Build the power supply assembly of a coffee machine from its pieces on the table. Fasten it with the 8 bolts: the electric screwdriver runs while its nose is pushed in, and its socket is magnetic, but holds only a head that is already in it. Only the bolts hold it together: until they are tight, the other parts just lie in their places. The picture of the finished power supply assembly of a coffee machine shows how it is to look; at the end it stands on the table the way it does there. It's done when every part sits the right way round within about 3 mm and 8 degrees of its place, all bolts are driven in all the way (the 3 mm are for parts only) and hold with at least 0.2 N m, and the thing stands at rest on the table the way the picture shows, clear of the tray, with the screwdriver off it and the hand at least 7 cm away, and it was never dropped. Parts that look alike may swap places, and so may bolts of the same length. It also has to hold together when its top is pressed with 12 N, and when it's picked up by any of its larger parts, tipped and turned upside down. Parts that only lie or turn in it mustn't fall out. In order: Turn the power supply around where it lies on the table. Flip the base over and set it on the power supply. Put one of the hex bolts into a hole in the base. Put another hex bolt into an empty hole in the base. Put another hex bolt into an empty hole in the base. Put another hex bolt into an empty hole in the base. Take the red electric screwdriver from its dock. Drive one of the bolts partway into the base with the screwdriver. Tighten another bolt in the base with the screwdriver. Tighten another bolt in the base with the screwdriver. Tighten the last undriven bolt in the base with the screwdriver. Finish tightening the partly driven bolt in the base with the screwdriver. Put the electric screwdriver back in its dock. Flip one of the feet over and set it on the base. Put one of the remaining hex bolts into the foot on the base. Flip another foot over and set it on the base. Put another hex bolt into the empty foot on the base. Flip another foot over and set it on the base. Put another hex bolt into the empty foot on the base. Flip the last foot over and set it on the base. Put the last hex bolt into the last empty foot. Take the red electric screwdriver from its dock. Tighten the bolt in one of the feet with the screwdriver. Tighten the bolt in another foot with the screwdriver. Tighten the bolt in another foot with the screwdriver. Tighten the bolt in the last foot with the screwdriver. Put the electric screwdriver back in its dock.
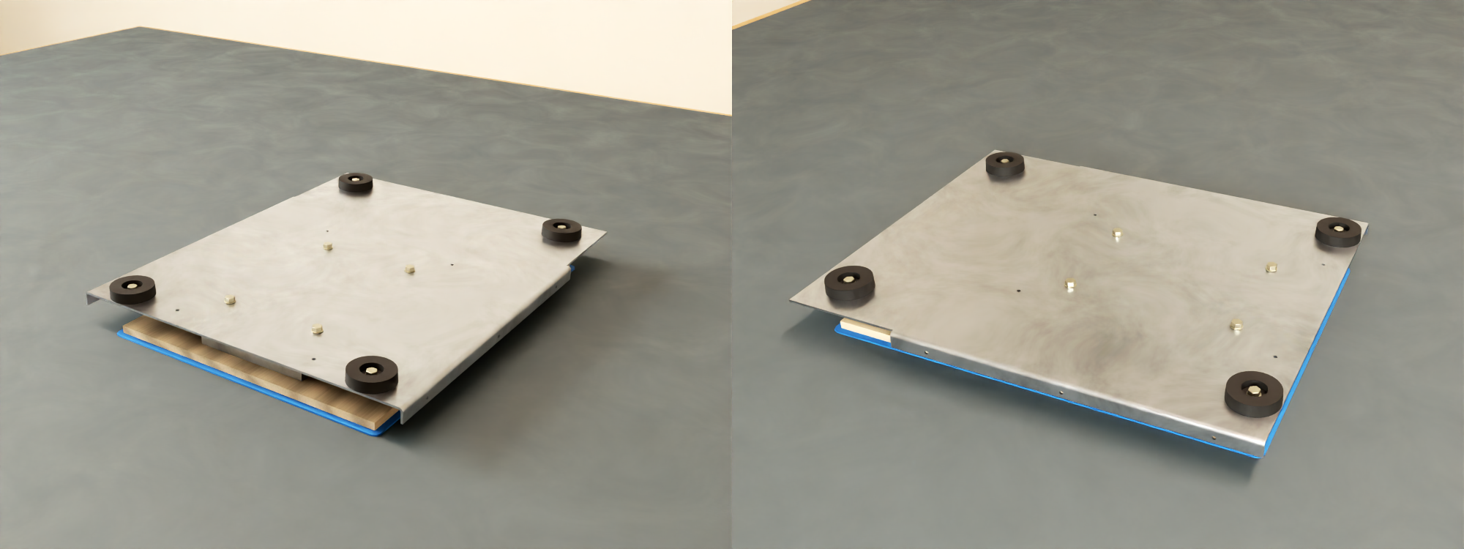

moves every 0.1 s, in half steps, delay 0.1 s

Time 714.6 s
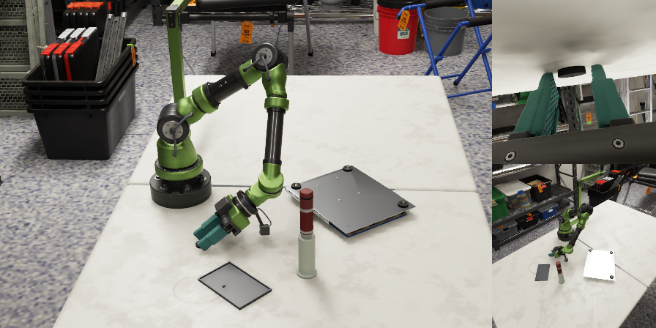C528 R459752623421557479526500403036e508657683

R498502501500500500496
hold
R498502501499500498496
hold
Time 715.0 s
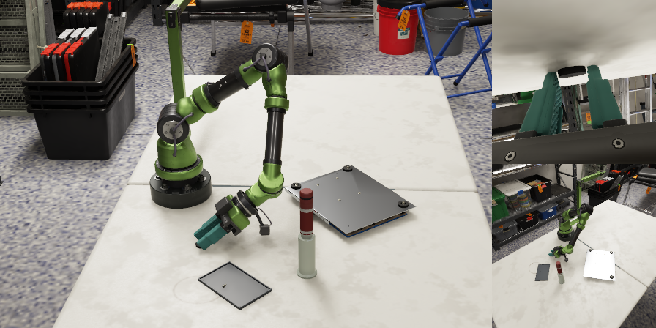C528 R459752623420557479526500403029e508658683

R500502500500500500496
hold
hold
hold
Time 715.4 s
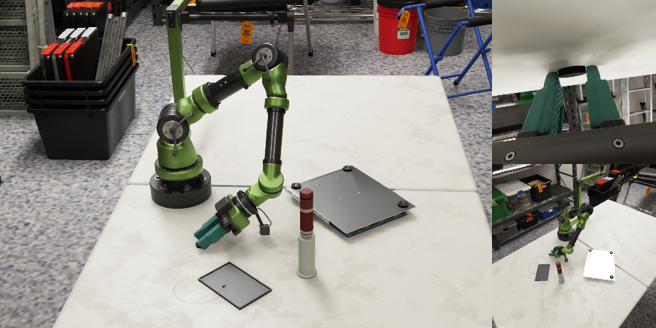C528 R459752623420557479526500403027e508657683

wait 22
R498492499
R498482499501500498500e483476499
R504472499502500493500
R512470499503498489500
R523482500505498482500
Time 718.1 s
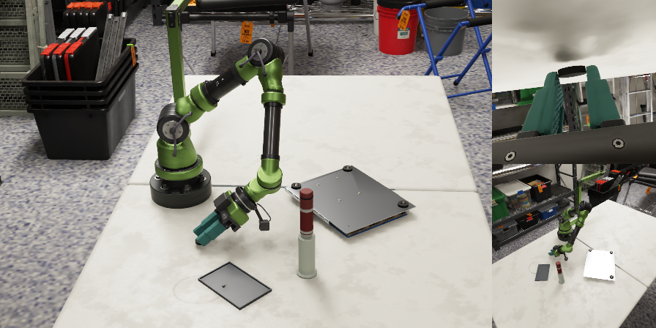C528 R460748623422559479526500403027e505653683

R533496499507498473500
R539506499510496468500
R539508499511496466500
R539506499511496466500
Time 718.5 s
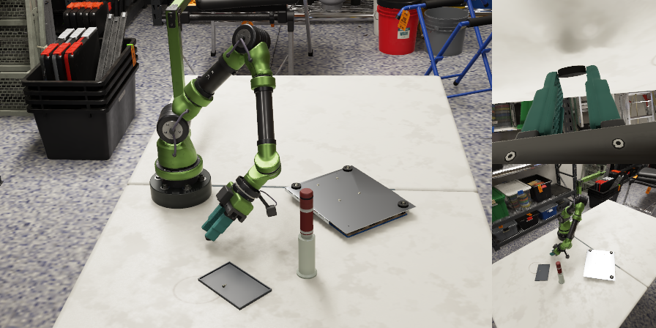C528 R466746622435574481528500404027e496643682

R538504502511496466500
R538504502511498466500
R539502499511498466500
R539502499511496466500
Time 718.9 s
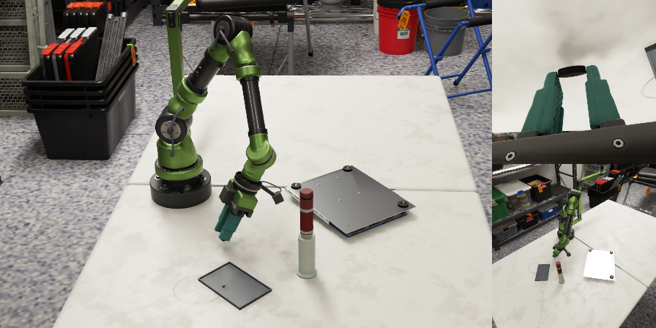C528 R475747623458590487530500405027e485635677

R542502501512496468500
R542502501512498468500
R542500501511498466500
R542498501511496466500
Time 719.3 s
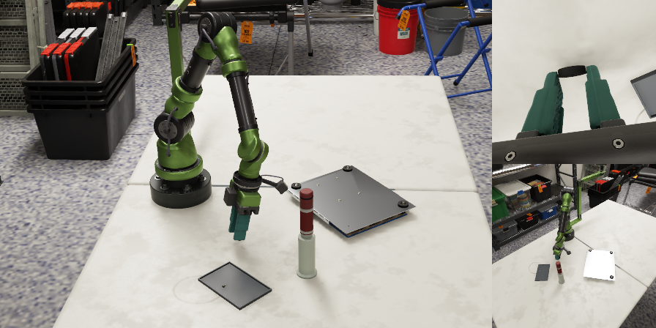C528 R484748622482598494533500405027e476632673

R540496501514496467500
R540498501514496467500
R540500503514496467500
R540498503514496467500
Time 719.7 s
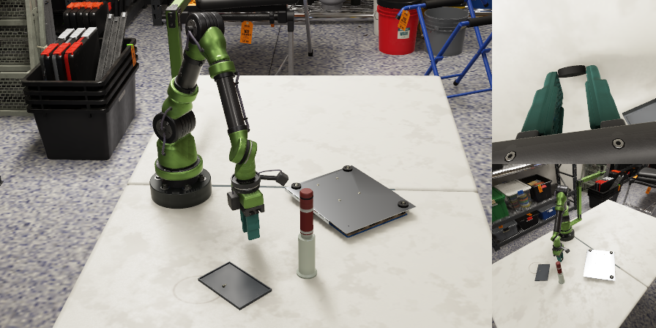C528 R493747622508600503535500406027e469630667

R540496501514498467500
R538496502514498467500
R538496504512496468500
R533498505511496472500
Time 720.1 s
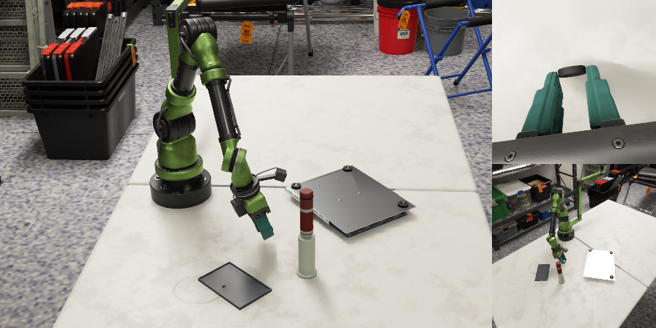C528 R502747623532594513537500407027e465632660

R525502508511496478500
R516516504506498486500
R506530500
R500528500
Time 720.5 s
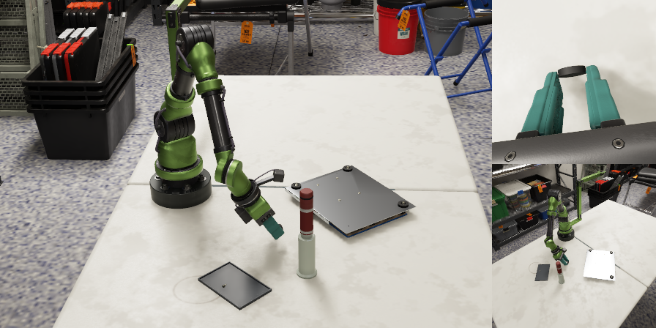C528 R508748624547586520540500408027e464634654

R499518498500500500500
R500510500
R498506501500500500514e510504499
R498502501500500500511
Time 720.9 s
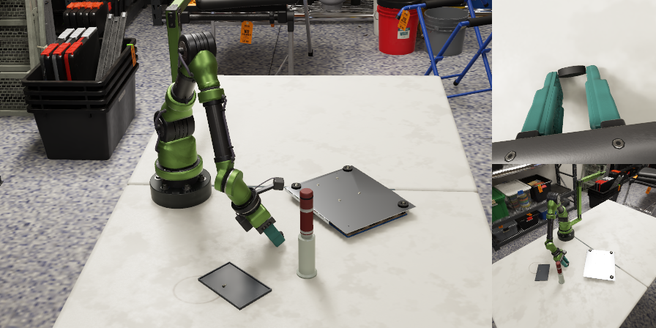C528 R508752624547586520540500408027e466637650

R500500500
hold
hold
hold
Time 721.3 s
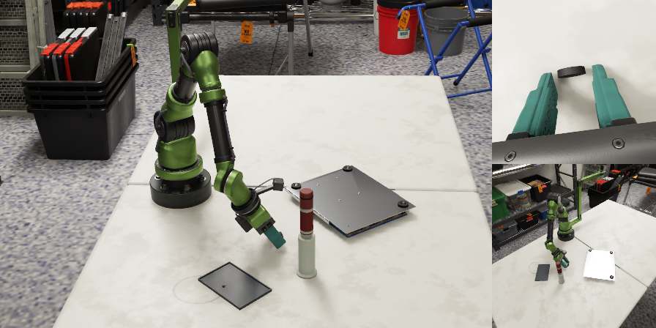C528 R508753624547586520539500408038e467637650

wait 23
R500500500499500502500
R502502501498500507500
R502502501494500514500
R502502499491500519500
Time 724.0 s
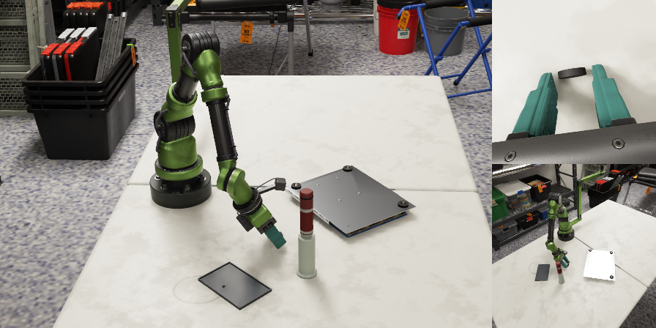C528 R508753624544588519539500408038e468637651

R504502499488500524500
R504502499487500528500
R504502501486500531500
R503502503486500531500
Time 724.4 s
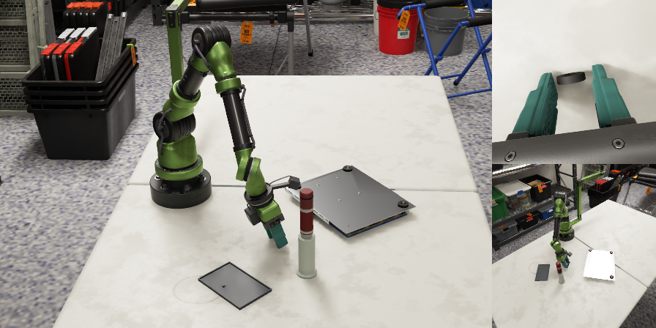C528 R509753624526596511540500408038e473635658

R503502503486500531500
R505502503486500531500
R505500503486500531500
R505500503486502531500
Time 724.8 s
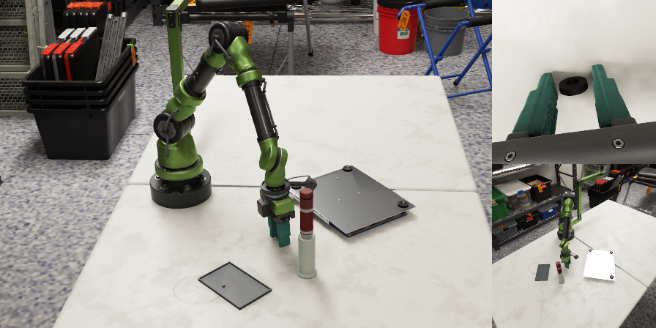C528 R510754625502600501540500408038e483637668

R507500502486502531500
R507498502486500531500
R505498503488500530500
R505500503487500528500
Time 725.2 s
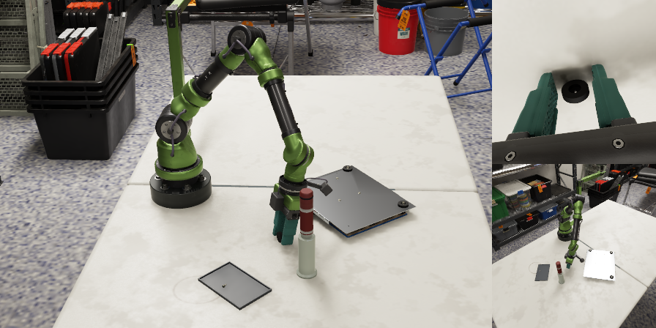C528 R511753625476596490540500408038e496644680

R504500501488500524500
R504498501491500519500
R503498503494500514500
R501500504496500509500
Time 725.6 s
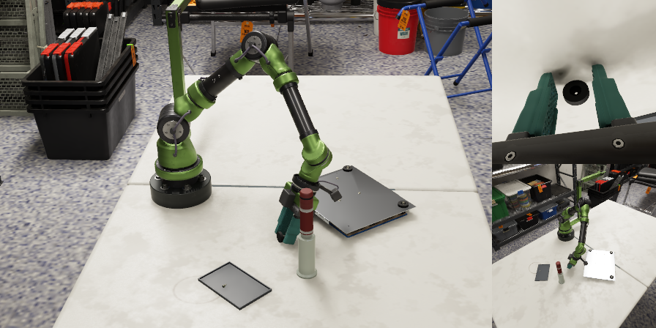C528 R512753626462591483540500408038e502649685

hold
R500500500501500502500
R500500500500500500496
R500500500500500500500
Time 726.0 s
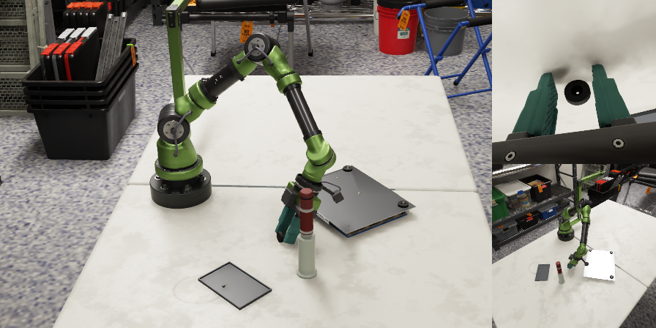C528 R512753626459589482540500408038e504651686

hold
R500500500500500500496
hold
R500500500500500500496
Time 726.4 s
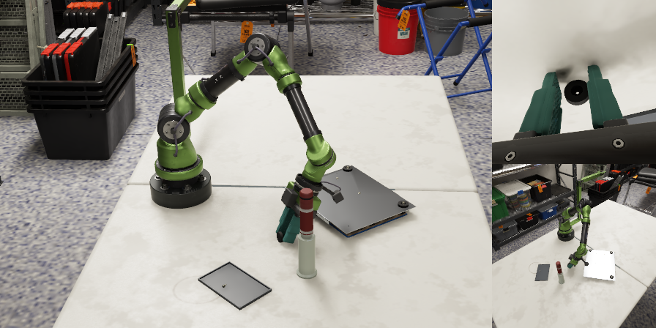C528 R512753626459589482540500408030e504651686

hold
R500500500500500500496
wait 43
R500492500
R499482498
R502466499501500496500
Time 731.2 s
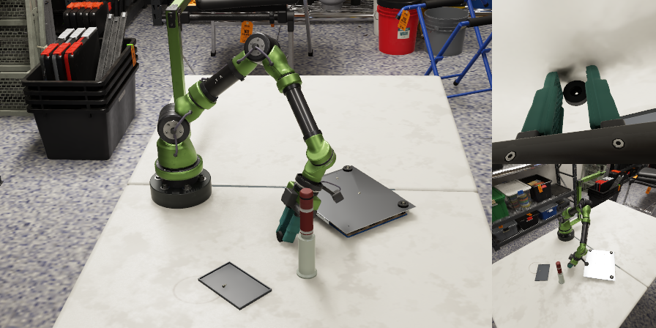C528 R512752626459589482540500408026e503651686

R507454502504502491500
R514452504510502483500
R520458505511504474500
R522464504514504469500
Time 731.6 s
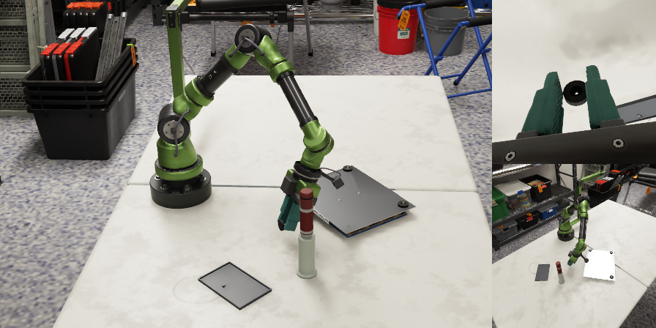C528 R514743626466593486539500408026e497644686

R523464502514504467500
R523460502514506467500
R523458502514506467500
R523458502512504468500
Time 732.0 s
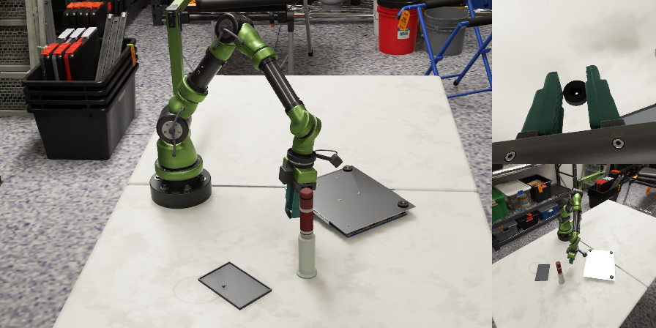C528 R519735627490599496535500406026e485635682

R523460502510504468500
R519468503510504475500
R514476504509502481500
R518486505507502481500
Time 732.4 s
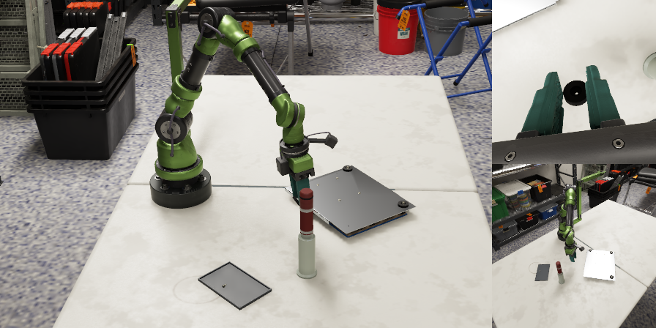C528 R524726627513599504532500405026e476631679

R526496503507502479500
R538500504508504475500
R547500504510504470500
R551498503510504468500
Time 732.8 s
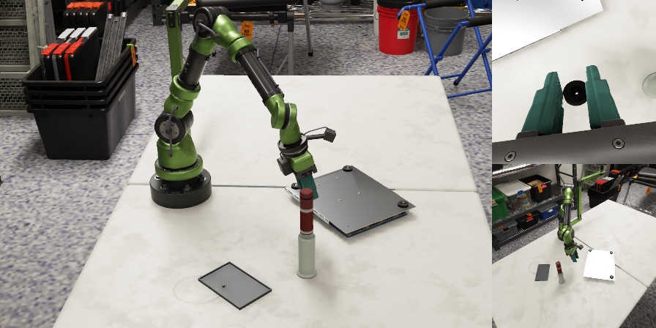C528 R530724628529595509530500405026e474630677

R552496502509506466500
R549498503510504468500
R542502501508504471500
R534512501508504471500
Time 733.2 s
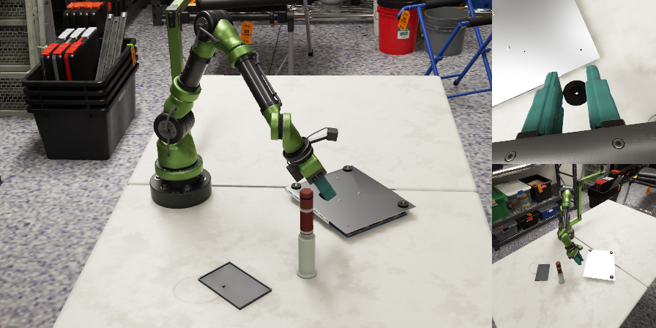C528 R541724628551585515527500404026e475631673

R523524502508504471500
R521530502508504469500
R525530501509504466500
R528532503509504464500
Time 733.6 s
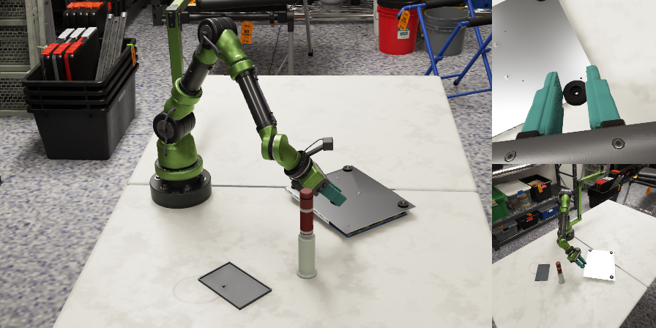C528 R547728629570570517524500403026e477634666

R524532506507506465500
R520528505506504469500
R518526503505502474500
R513528503503502482500
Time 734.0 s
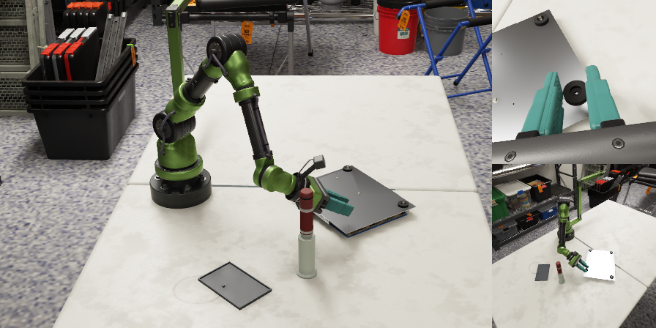C528 R553735629585549518521500402026e483642656

R506532500502502491500
R502528499
R500520500
R501512502
